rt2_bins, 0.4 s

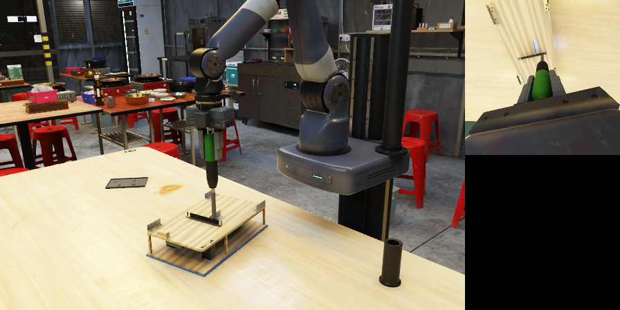R 442 -31 1025, 1 1 -100, -40 91 1, 30. Base. Camera 1016 822 1332, -57 -77 -29, -79 61 -3

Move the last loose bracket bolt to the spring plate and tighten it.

0 130 128 121 128 128 116 255 128 128 128
